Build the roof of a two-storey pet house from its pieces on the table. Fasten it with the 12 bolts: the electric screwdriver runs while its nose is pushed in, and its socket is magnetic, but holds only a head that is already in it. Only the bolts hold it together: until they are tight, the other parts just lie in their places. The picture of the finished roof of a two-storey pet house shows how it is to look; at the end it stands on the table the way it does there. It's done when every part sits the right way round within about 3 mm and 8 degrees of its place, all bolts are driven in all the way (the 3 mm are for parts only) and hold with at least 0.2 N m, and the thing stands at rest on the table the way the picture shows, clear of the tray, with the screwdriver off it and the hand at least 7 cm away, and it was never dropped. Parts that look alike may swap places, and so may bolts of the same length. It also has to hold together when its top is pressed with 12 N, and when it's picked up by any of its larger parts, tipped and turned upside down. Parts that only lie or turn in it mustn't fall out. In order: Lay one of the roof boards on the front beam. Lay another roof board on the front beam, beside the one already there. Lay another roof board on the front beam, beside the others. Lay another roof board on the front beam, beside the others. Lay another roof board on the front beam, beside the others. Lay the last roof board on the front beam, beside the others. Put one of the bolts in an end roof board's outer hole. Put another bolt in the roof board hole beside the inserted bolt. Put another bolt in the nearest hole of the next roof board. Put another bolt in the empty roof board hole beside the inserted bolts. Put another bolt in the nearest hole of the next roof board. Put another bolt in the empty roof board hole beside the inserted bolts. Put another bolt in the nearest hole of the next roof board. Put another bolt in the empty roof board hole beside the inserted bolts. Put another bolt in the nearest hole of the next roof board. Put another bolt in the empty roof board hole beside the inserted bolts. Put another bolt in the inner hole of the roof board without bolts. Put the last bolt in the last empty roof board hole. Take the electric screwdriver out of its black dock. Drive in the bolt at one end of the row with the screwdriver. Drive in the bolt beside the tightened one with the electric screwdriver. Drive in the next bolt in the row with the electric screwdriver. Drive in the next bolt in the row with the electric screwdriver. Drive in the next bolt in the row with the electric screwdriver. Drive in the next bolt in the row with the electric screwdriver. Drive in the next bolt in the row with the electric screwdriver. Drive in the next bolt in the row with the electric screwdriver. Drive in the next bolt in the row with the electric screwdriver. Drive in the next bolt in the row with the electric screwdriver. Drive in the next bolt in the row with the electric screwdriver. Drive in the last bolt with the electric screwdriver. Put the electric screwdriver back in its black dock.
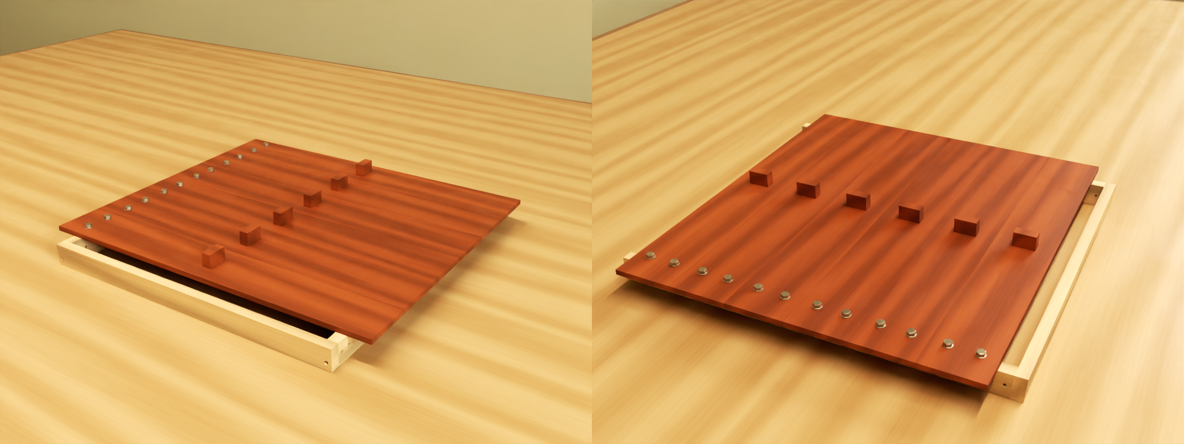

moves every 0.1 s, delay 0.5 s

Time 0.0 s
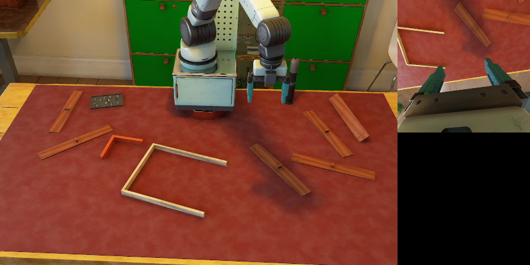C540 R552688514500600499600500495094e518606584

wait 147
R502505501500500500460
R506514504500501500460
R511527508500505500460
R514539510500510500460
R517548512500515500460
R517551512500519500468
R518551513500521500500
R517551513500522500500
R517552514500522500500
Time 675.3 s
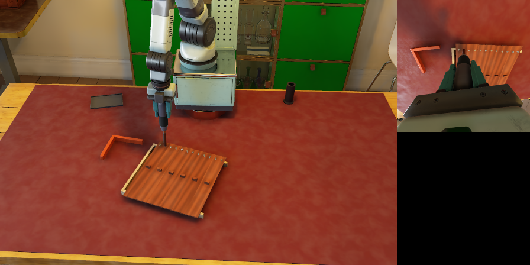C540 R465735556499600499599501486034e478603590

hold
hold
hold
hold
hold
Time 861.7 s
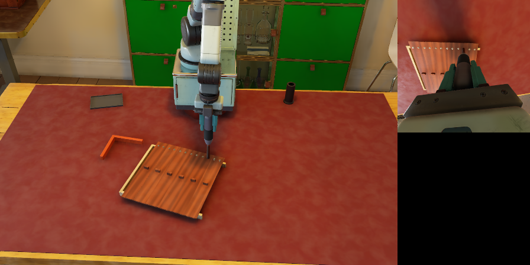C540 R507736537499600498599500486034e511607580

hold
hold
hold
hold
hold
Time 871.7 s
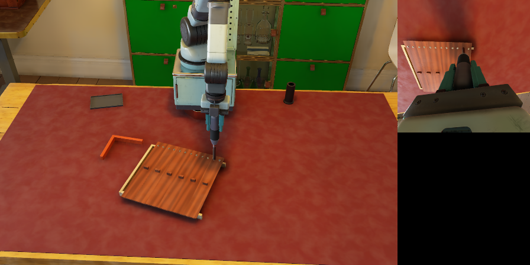C540 R513734535500600498599500486034e514607580

hold
R500503500
hold
hold
hold
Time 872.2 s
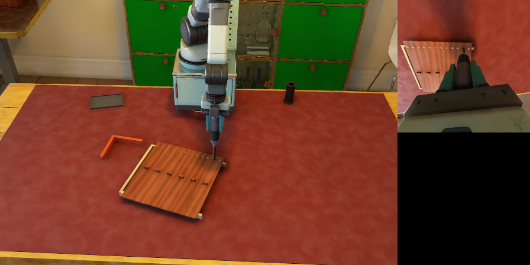C540 R513735535499600498599500486034e514608580

hold
R500503500
hold
hold
R500503501
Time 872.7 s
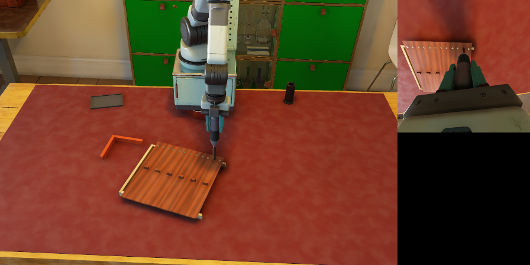C540 R513735535500600499599500486034e514608580

hold
R500503500
hold
R500503500
hold
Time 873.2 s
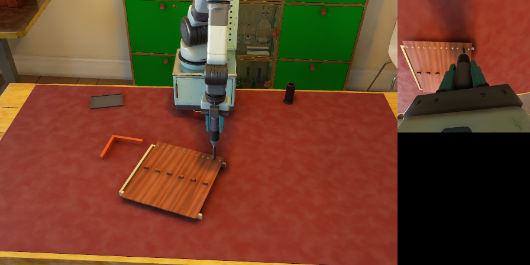C540 R513735535500600499599500486034e514608580

R500504500
hold
hold
hold
R500504501
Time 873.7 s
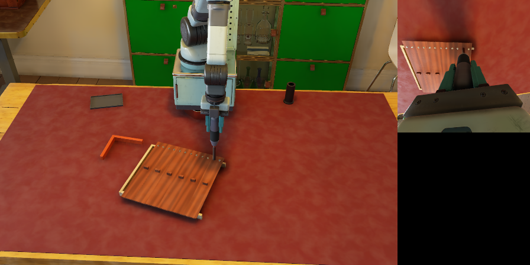C540 R513736535500600499599500486034e514608579

hold
hold
hold
R501504500
hold
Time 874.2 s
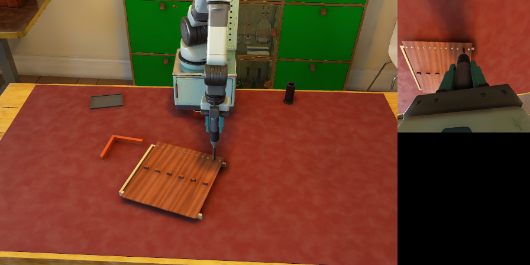C540 R513736535500600499599500486034e514608579

hold
R500504501
hold
hold
hold
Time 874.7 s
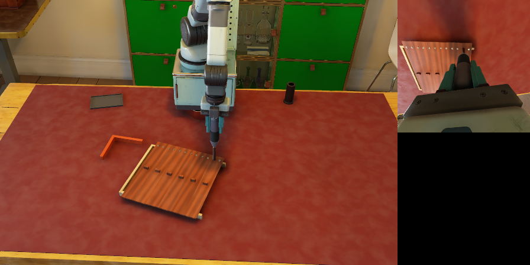C540 R513736535500600499599500486034e514608579

hold
hold
hold
hold
hold
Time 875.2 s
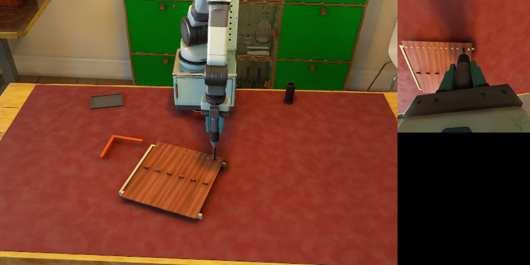C540 R513736535500600498599500487034e514608579

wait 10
R502503500500500502500
R506500499501500504500
R510498498501500508500
R515500498501500512500
R518502497502500514500
R519503496502500514500
R519503496501500513500
R518504497501500513500
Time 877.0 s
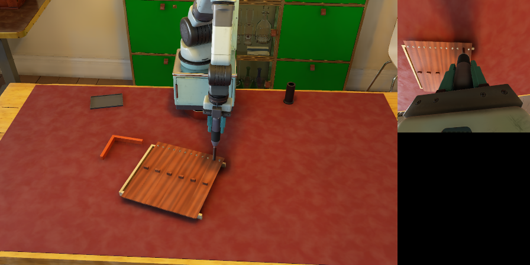C540 R515736535495600499599505486034e517609579

R515503498501500510500
R510501499501500507500
R505498499
R499494500500500499500
R494491501499500494500
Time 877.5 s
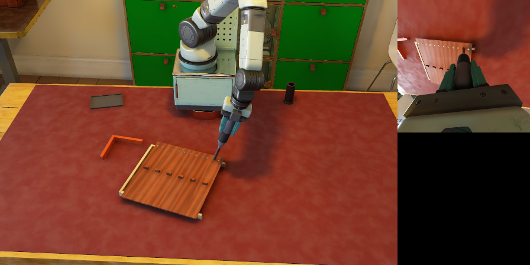C540 R524737533469595503594531487034e539616582

R490489501498500489500
R488489501498500485500
R488491501498500483500
R488495501498500484500
R488498501498500485500
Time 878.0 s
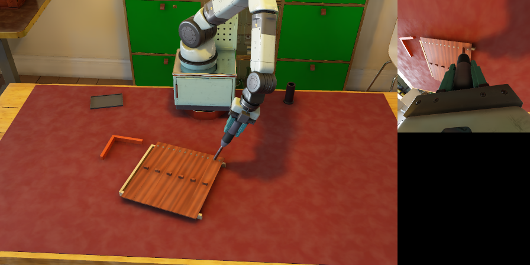C540 R527737533462592504592538487034e547621584

R490498500498500489500
R493497500499500493500
R497498500499500496500
hold
R499499500
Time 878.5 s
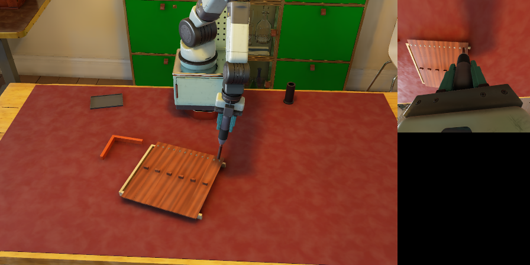C540 R521733533490599500599510486034e527610583

hold
hold
hold
hold
hold
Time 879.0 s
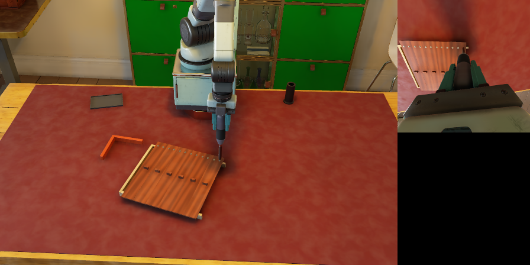C540 R518732533500600498599500486034e517607582

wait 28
R500500500
R500502500
R499504500
R499504500
R500503500
R500503500
R500502499
R500503500
R500504500
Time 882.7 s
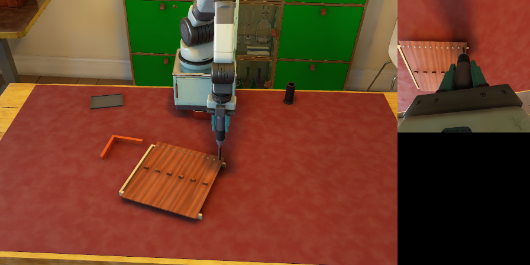C540 R518734533500600498599500486034e518608581

hold
hold
R500502500500500500500
R500503500
hold
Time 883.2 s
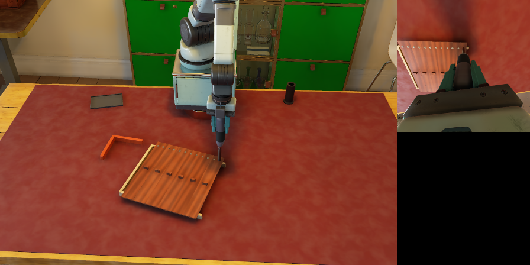C540 R518735533500600498599500486034e518609580

hold
hold
R500503500
hold
R500504500
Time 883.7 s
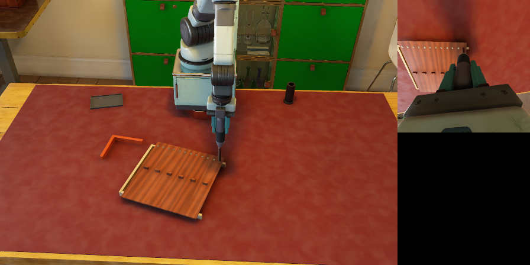C540 R518735533500600498599500486034e518609580

hold
hold
hold
R500503501
R500504501
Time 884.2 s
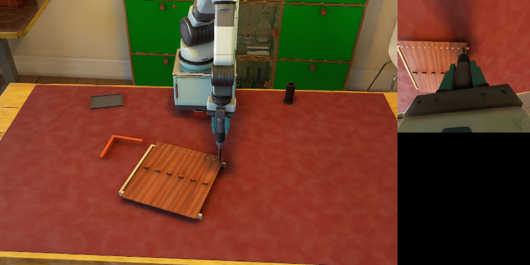C540 R518735533500600499599500486034e518609579

hold
hold
hold
R500504500
hold
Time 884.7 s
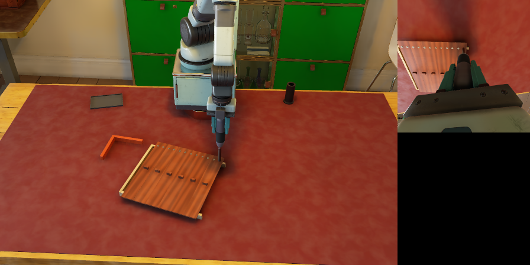C540 R518736533500600498599500486034e518609579

hold
R499503501
hold
R500504501
hold
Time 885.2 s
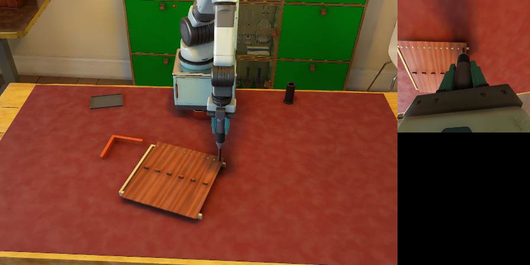C540 R518736533500600499599500486034e518609579

hold
hold
R500504500
hold
hold
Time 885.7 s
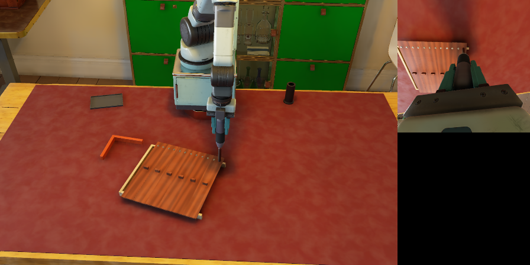C540 R518736533500600498599500486034e518609579

hold
hold
hold
hold
hold
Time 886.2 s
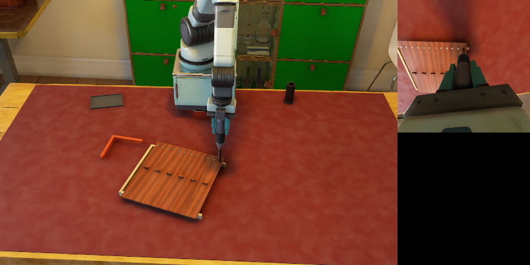C540 R518736533500600498599500486034e518609579

hold
hold
hold
hold
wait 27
R497502501500500498500
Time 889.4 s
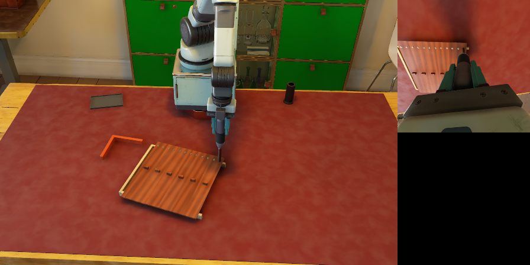C540 R518736533499600498599500486034e518609579

R494499500499500495500
R489499500499500491500
R484500500498500488500
R481501501497501486500
R480503502497501486500
R480504502497500487500
R481505503498500488500
R485503502499500491500
R490501502499500494500e483504500
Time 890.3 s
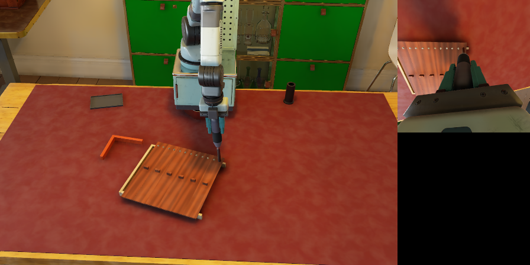C540 R513736533512599498598487487034e506608577

R495497502
R498493502500500500500
R498491502501500503500
R497490504501500506500
R493490506501500509500
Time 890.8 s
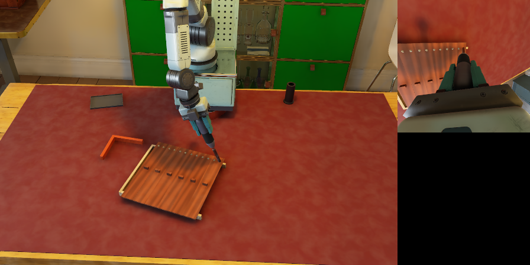C540 R504737534537593493592463487034e480611576

R490491508501500510500
R487493509502500511500
R484495510502501511500
R483497510502500511500
R484498510501500511500
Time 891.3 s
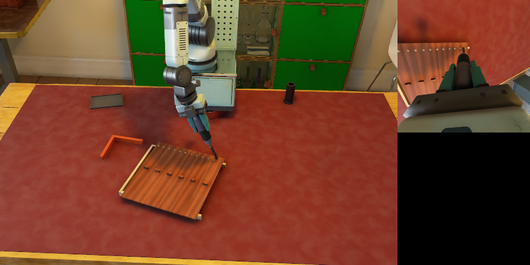C540 R502734536534594494593466487034e484608579

R488499508501500510500
R492500505501500508500
R495501504501500506500
R498500503501500505500
hold
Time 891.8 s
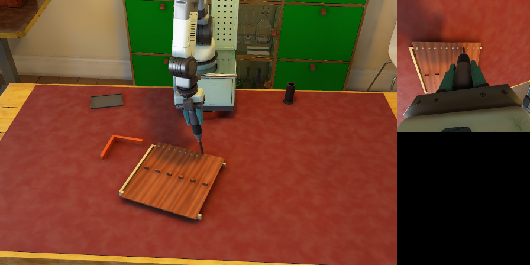C540 R496732540516599496598483486034e493604584

R500499500
hold
hold
hold
hold
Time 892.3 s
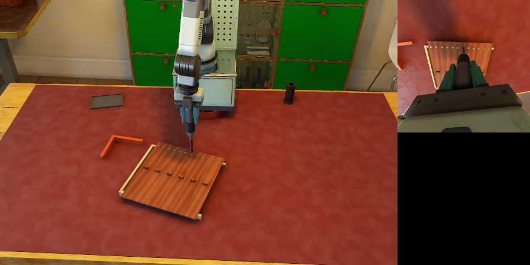C540 R491732543501600498599499486034e500603585

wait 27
R500500500
R501502499
R501503499
R501504499
R501504499
hold
R500501500
R500501500
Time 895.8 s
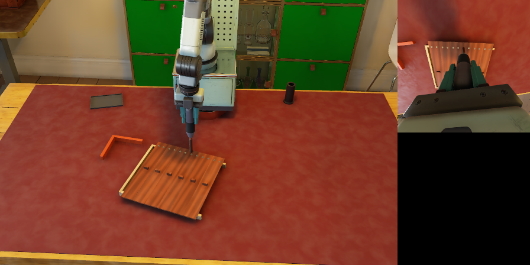C540 R491732543500600498599500486034e501603584

R500501500
R500501500
hold
R500502500
R500503500
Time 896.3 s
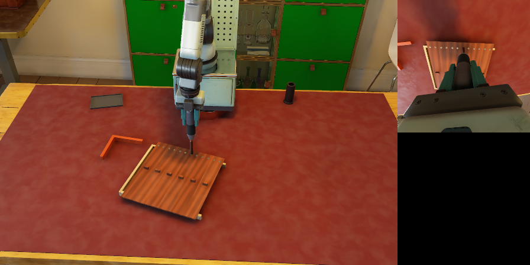C540 R491734543500600498599500486034e501605582

hold
R500503501
hold
hold
hold
hold
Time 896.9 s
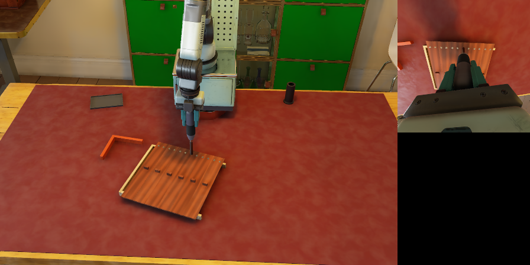C540 R491735543500600498599500486034e500605582

hold
hold
hold
hold
R500503500
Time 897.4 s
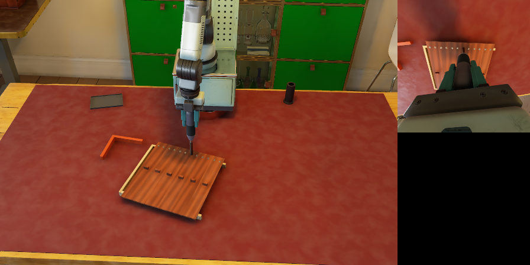C540 R491735543500600498599500486034e500605582

R500505500
hold
hold
hold
hold
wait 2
